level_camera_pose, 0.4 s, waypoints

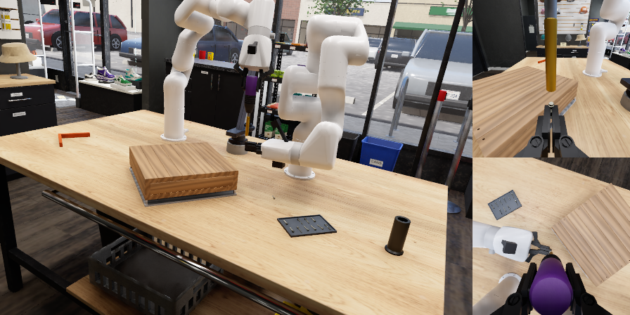R 65 157 1155, -7 93 -36, -98 1 21, 36. L 88 370 1138, -89 8 44, 44 0 90, 2. Camera 522, 3 34 94, 100 -9 0
R516539539493593464402501521036 L522593535411508544544500590002

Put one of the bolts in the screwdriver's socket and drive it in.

R516539539493593464402501521001 L521593535411508544544500590000
